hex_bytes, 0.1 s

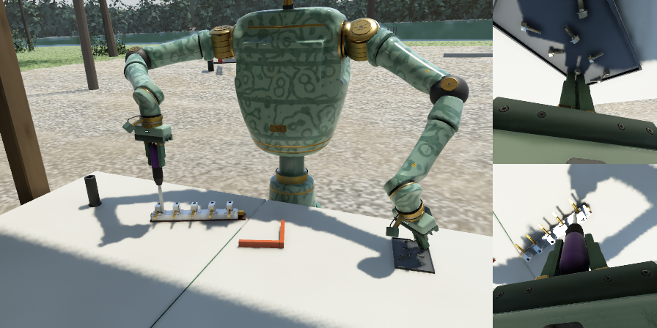R -303 405 1122, -1 100 -1, -90 0 43, 32. L 470 599 905, 43 89 16, -36 0 93, 3. Base. Camera 618, -1 35 94, 100 4 0

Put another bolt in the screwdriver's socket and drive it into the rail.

7FE7FC827800800800FFF800800800800800800FFF800800800
